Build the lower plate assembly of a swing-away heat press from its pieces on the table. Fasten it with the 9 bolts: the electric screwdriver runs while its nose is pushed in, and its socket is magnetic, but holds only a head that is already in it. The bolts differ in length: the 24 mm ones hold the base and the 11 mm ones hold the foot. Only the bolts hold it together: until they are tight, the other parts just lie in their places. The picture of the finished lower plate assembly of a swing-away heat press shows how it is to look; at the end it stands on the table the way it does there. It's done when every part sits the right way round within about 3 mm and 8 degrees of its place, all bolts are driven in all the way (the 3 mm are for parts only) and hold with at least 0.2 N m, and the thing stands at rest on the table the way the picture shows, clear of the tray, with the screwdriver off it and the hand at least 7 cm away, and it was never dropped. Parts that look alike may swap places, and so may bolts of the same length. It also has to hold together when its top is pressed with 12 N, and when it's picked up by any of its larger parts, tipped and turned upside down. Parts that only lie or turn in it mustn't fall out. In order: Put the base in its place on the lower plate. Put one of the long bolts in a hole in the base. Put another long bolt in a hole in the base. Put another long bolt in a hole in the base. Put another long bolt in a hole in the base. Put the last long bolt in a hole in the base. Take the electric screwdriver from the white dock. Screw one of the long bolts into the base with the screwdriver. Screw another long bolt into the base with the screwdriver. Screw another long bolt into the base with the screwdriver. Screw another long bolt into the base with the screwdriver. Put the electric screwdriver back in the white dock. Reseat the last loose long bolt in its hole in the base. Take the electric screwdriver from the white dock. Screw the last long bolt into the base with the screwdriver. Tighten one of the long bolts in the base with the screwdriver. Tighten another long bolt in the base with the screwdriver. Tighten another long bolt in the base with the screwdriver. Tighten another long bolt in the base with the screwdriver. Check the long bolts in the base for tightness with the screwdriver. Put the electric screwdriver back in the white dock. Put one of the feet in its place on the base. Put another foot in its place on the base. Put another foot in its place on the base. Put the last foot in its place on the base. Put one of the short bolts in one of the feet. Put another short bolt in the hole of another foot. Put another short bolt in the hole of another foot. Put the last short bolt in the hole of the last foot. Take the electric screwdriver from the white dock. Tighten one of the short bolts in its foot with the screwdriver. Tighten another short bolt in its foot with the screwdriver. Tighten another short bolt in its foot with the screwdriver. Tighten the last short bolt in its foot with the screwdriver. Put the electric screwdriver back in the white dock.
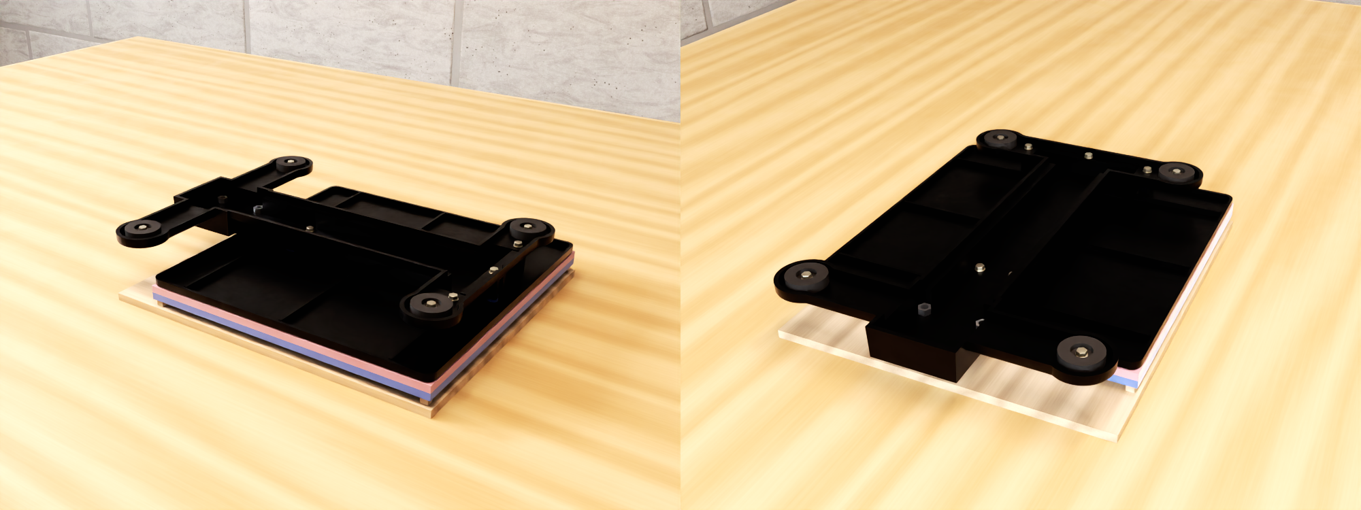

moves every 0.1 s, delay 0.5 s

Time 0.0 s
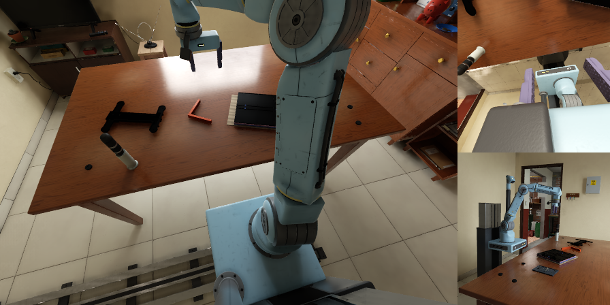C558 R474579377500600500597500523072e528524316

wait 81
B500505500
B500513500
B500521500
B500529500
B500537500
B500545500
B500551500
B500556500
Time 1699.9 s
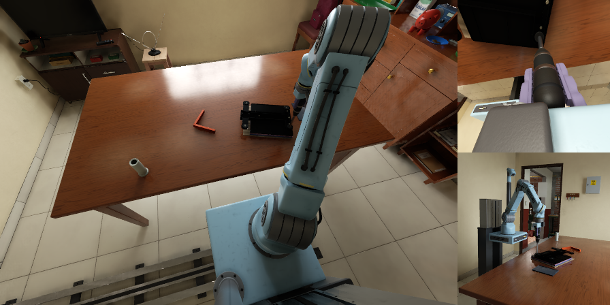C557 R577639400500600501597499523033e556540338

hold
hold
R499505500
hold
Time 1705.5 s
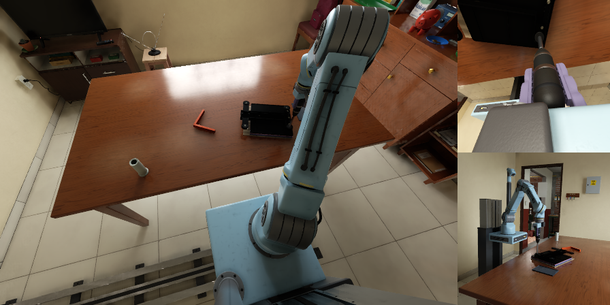C557 R577639401500600501597500523033e556540338

hold
hold
hold
hold
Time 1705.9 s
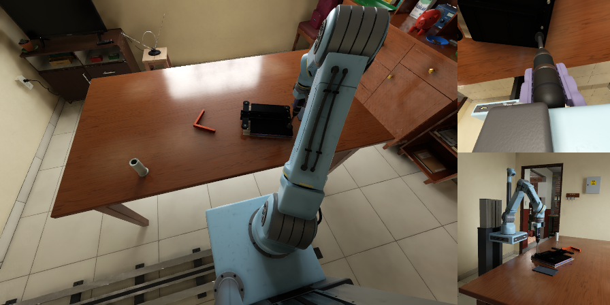C557 R577639401500600501597500524033e556540338

hold
hold
R499504500
R499505500
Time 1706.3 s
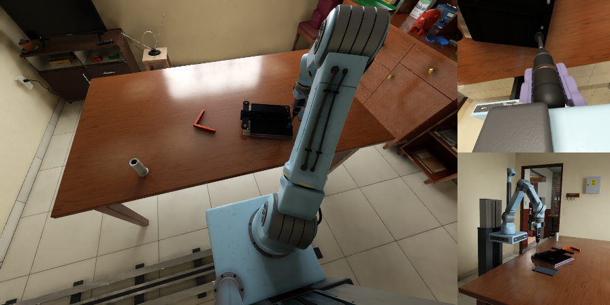C557 R577639401500600501597500523033e556540338

hold
hold
R499505501
hold
hold
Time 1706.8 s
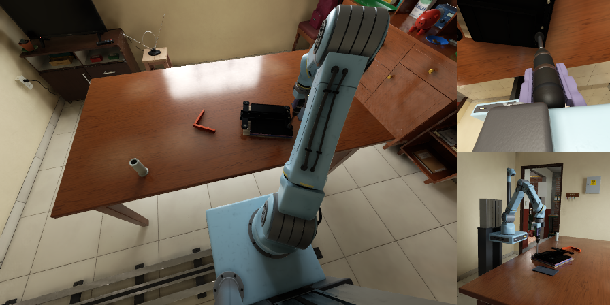C557 R577640400500600501597500523033e556540338

R499504500
hold
R499505500
hold
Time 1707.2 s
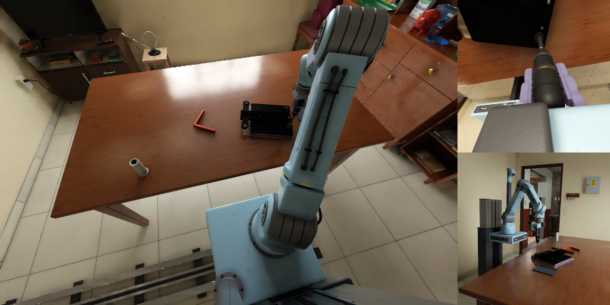C557 R577640401500600501597500523033e556540338

hold
hold
R499505501
hold
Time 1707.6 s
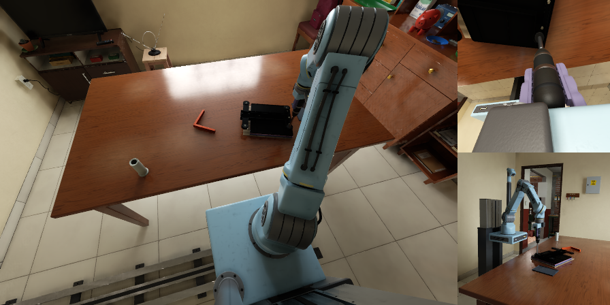C557 R577640401500600501597499523033e556540338

hold
R499505500
hold
hold
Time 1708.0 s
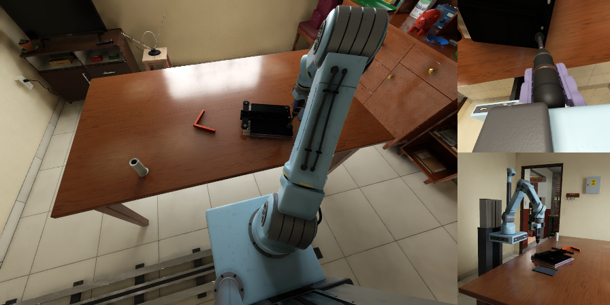C557 R577640401500600501597500523033e556540338

hold
hold
hold
R499505500
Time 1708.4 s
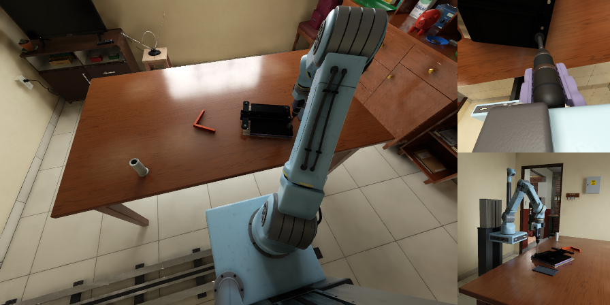C557 R577641401500600501597499523033e556540338

hold
hold
hold
hold
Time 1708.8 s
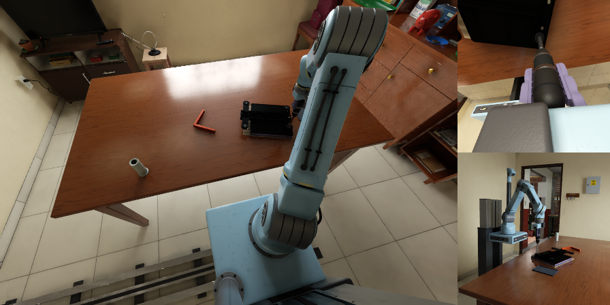C557 R577641401500600501597499523033e556540338

R499505501
hold
hold
R499505500
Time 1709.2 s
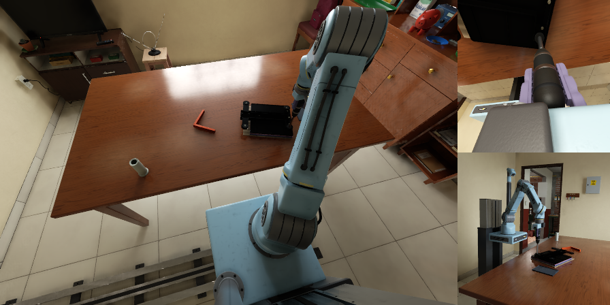C557 R577641401500600501597499524033e556540338

hold
Re507502501
hold
R500503500
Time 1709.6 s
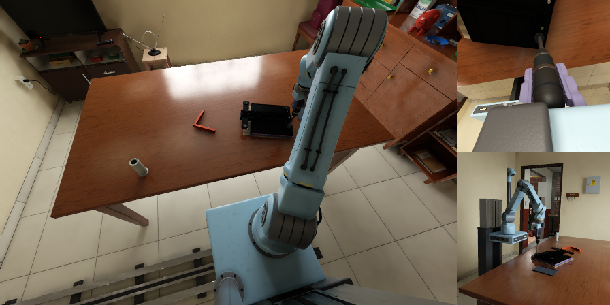C557 R577641401500600501597499523033e556540339

R499499500
R499494501
R499490500
R493486500
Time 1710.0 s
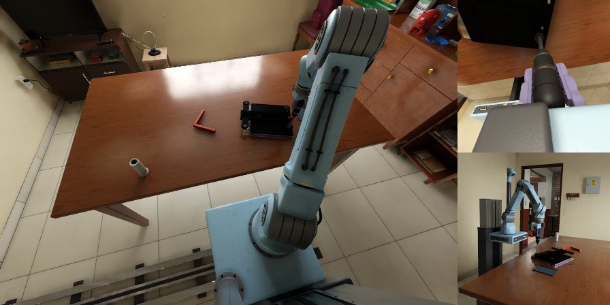C557 R577641401500600501597499523033e557540338

R480487500
R466492501
R457495501
R453496501
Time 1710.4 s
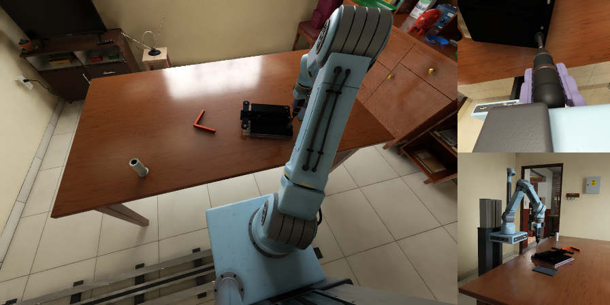C558 R576638400500600501597500524033e557539337

R452497501
R451497501500500501500
R452497501
R452497502
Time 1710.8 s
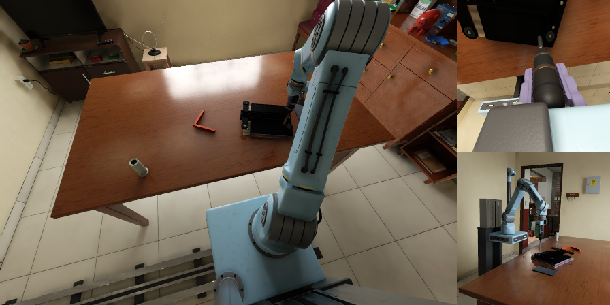C558 R564635401499600501597500524033e550536335

R451497502
R454496501
R460497501
R469498501
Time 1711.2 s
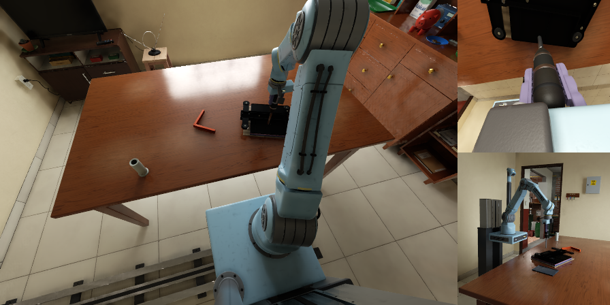C558 R543634401499600501597501523033e540535335

R481500500
R490501500
hold
R498500500
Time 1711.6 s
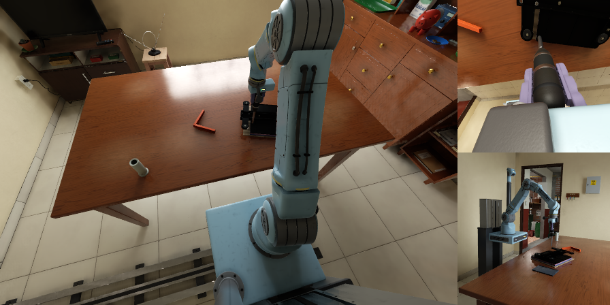C558 R523633402499600501597501523033e531535335

hold
hold
hold
hold
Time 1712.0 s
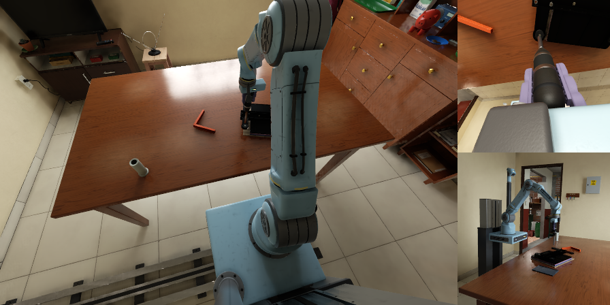C558 R518633402499600501597501523033e528536335

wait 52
R501500500
R501503500
R501506499500500499500
R501507499
R501505500
R501502500
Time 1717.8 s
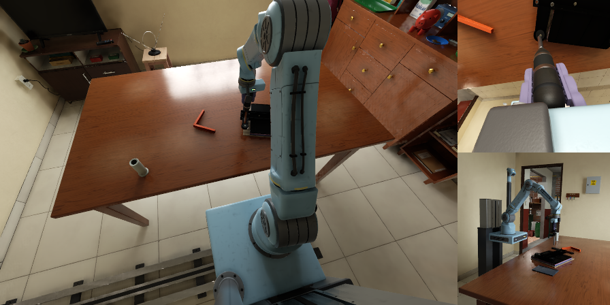C558 R518633402498600501597501523033e528536335

R500501500
hold
hold
hold
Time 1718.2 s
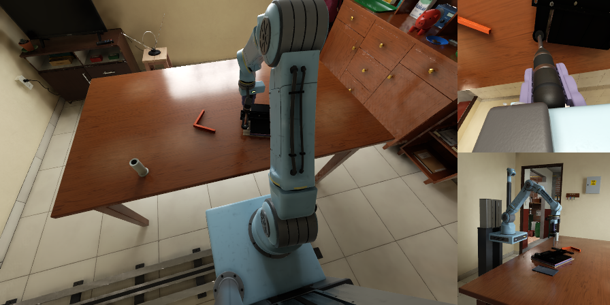C558 R518636402499600501597501524033e528537336

hold
hold
hold
hold
hold
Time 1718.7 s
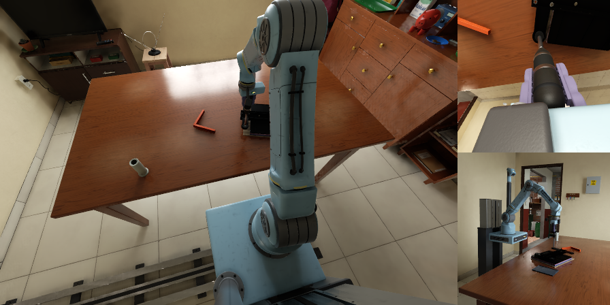C558 R518637402499600501597501523033e528537337

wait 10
R500500500
R500502500
R500503500
R500503500
R500503499
R500503500
R499503500
R500503500
R500503500
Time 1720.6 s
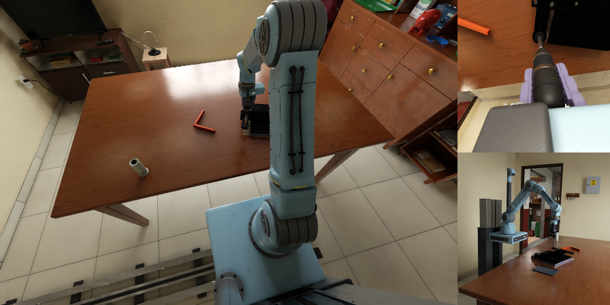C558 R518638402499600501597501523033e528537337

hold
hold
hold
hold
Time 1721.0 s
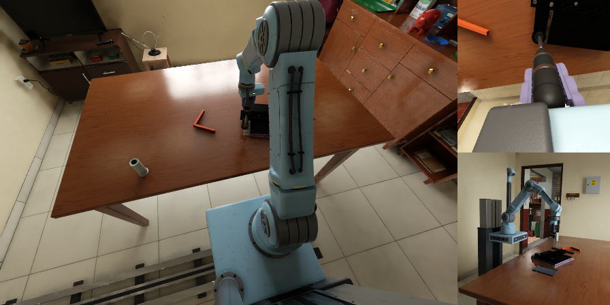C558 R518639402500600501597500523033e527538337

R499503500
hold
hold
hold
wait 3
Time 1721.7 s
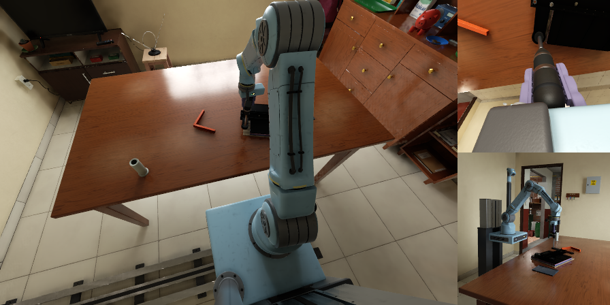C557 R518639402500600501597500523033e527538338

hold
hold
hold
hold
hold
hold
hold
R499503501
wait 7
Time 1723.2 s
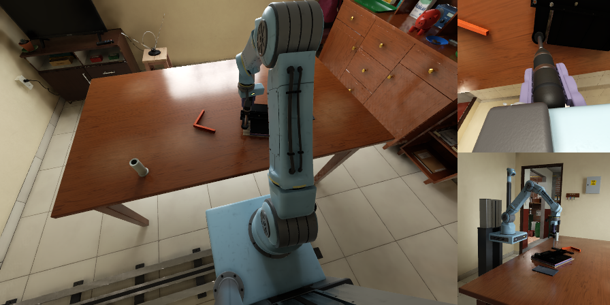C557 R518639402501600501597499523033e527538338

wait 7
R499503500
hold
hold
hold
hold
hold
hold
R500503501
hold
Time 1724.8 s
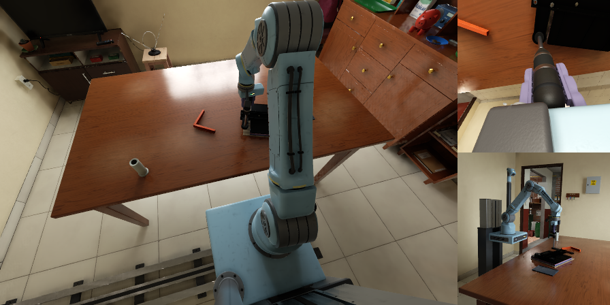C557 R518639402500600501597500523033e527538338

R500504501
hold
R500504500
hold
R500504501
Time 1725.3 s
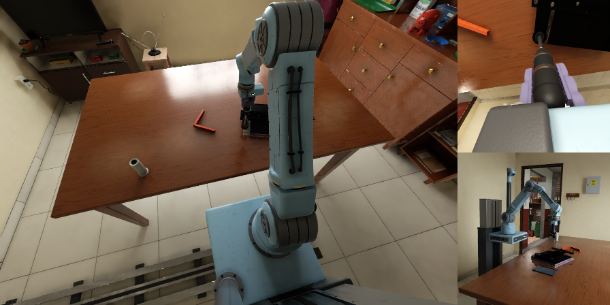C557 R518639402500600500597500523033e527538338

hold
R500504501
R500504500
hold
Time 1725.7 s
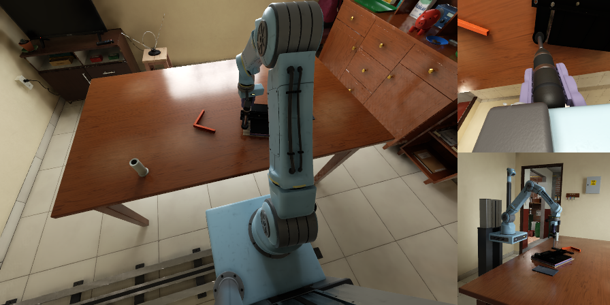C557 R518640402500600501597500523033e527538338

hold
R500504501
hold
hold
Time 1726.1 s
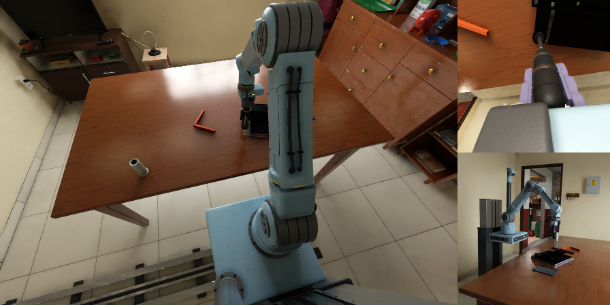C557 R518640402500600500597500523033e527538338

R500504500
hold
R500504501
hold
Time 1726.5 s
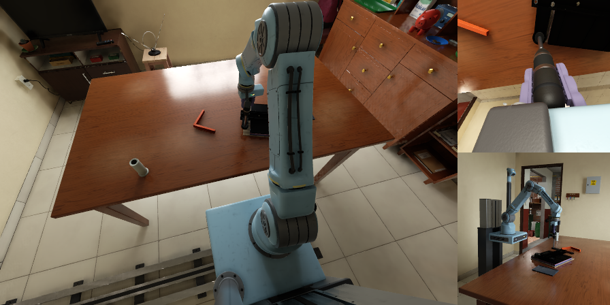C557 R518640402500600500597500523033e527538339

hold
R500504500
hold
R500504501
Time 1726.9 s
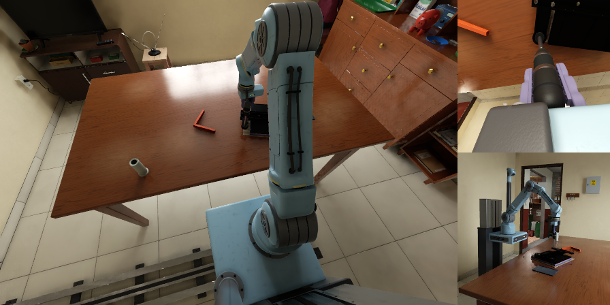C557 R518640402500600501597500523033e527538339

R500504501
hold
hold
R500504500
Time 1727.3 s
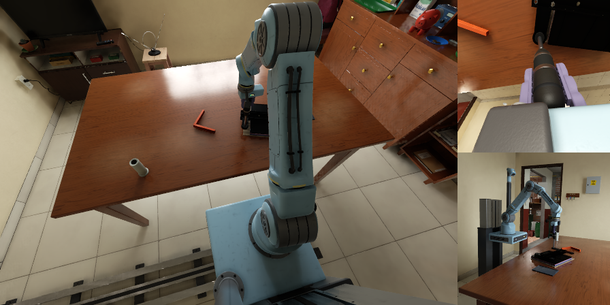C557 R518640402500600501597500523033e527539339

hold
R500504501
hold
hold
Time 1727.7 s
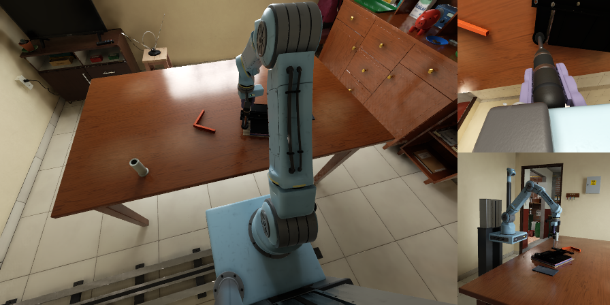C557 R518640402500600500597500523033e527539339

R500504500
R500505500
hold
R500504501
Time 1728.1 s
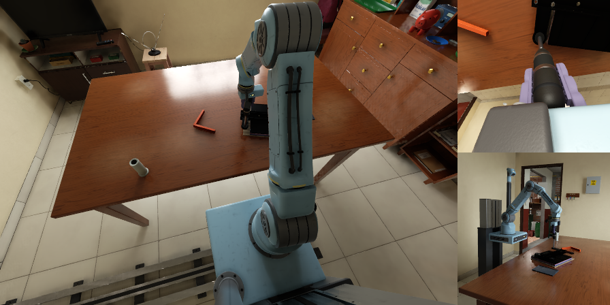C557 R518641402500600500597500523033e527539339

hold
hold
R500504501
hold
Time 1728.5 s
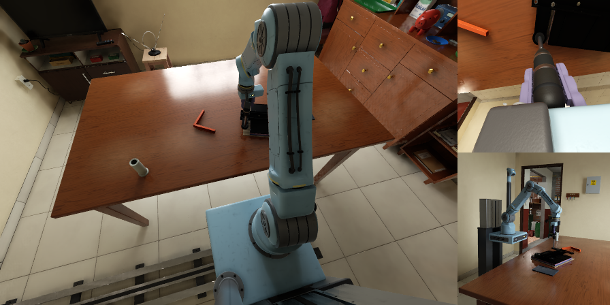C557 R518641402500600501597500523033e527539339

hold
R500505500
hold
hold
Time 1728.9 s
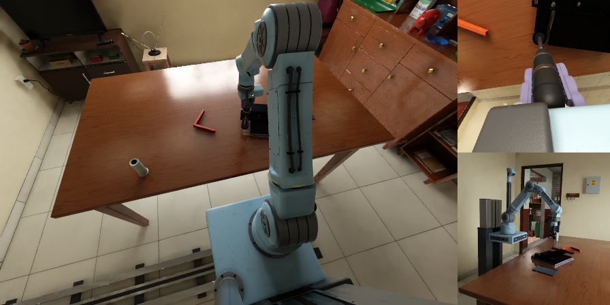C557 R518641402500600500597500524033e527539339

hold
R500505501
hold
R500502501
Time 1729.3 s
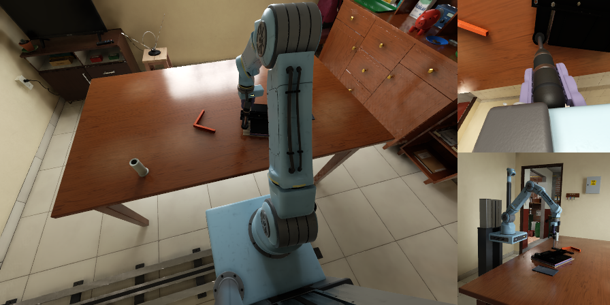C557 R518641402500600501597500523033e527539339

R500498500
R500493500
R500490500
R500487500
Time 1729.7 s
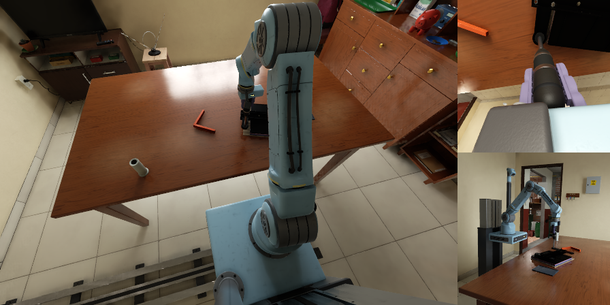C557 R518641402500600500597500523033e527539339

R500488500
R500493501
hold
R500498500
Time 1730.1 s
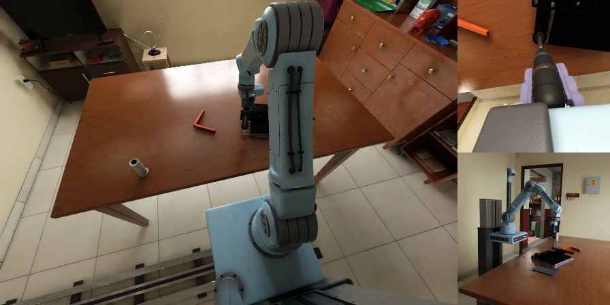C558 R518638402500600501597500523033e527538337

hold
hold
hold
hold
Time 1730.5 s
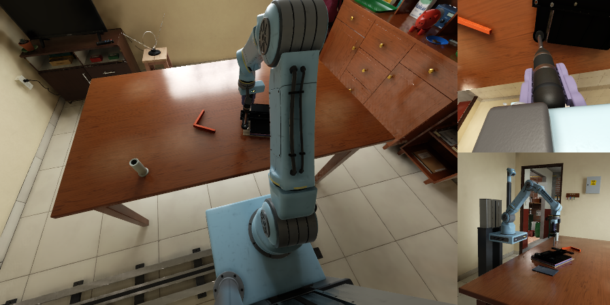C558 R518635402499600501597501524033e527536336

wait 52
R496499498
R491498495
R481496490
R472494485
R462493480
R457493478
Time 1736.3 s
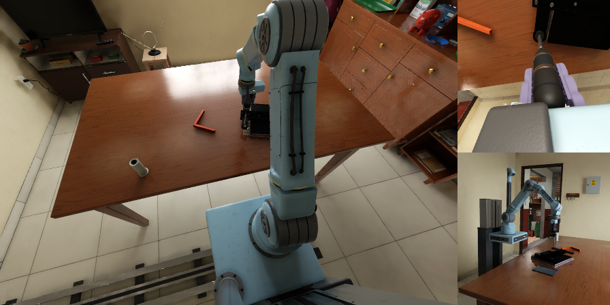C558 R516635402499600501597501523033e527536336

R455493477
R456493478
R456493478
R456493478
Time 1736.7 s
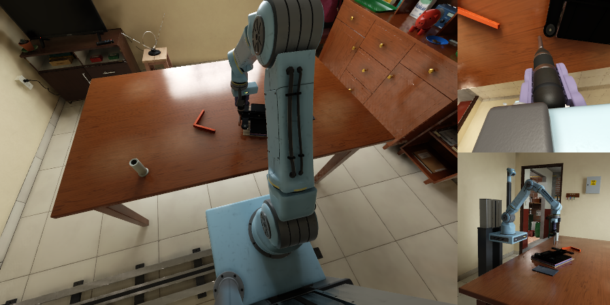C558 R503633395499600501597500523033e522534331

R456493478
R456493477
R455493476
R455493477
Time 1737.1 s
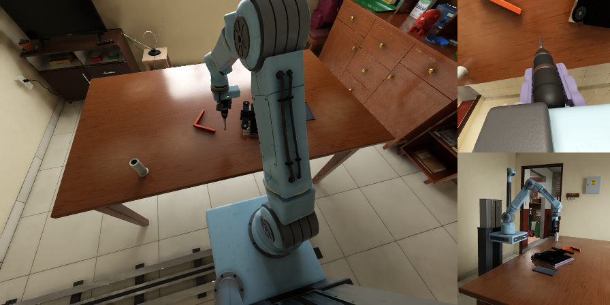C558 R486631386499600501597500523033e513532325

R455493478
R455494477
R455493477
R456493478
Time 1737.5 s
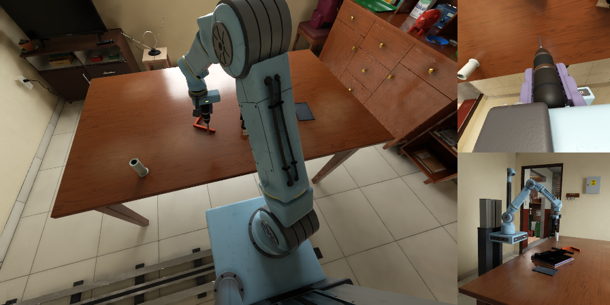C558 R465628375499600501597500523033e505531320

R455493478
R455493477
R456493477
R455493477
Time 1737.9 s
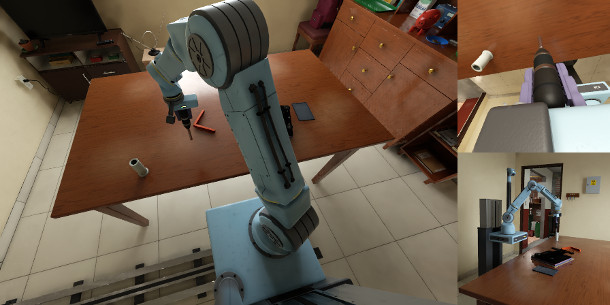C558 R445625366500600501597500523033e496532316

R455494477
R455493477
R455493477
R456494478
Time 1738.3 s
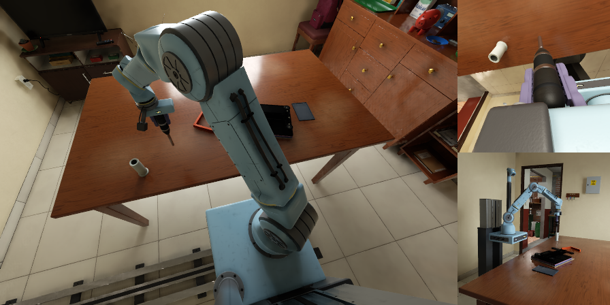C558 R428622357500600501597500523033e487536312

R459495480499500500500
R463497482
R476502488
R490508494
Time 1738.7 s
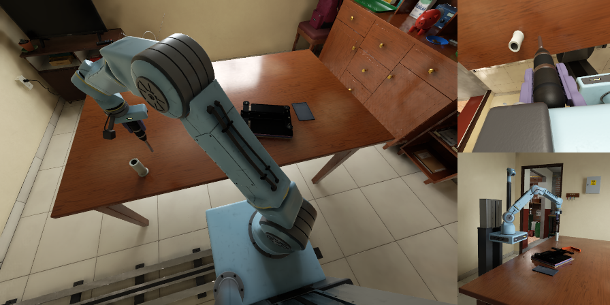C558 R406620346500600501597500524033e476542309

R499507499
R500504501
R500500500
hold
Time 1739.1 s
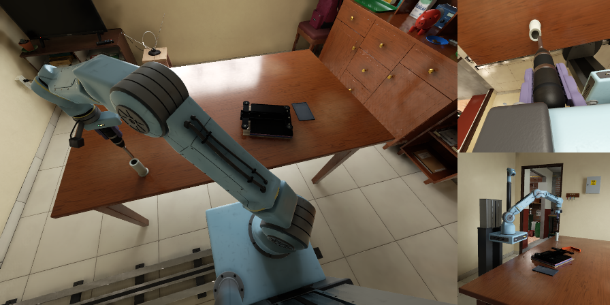C558 R393619340500600500597500523033e466551306

hold
hold
hold
hold
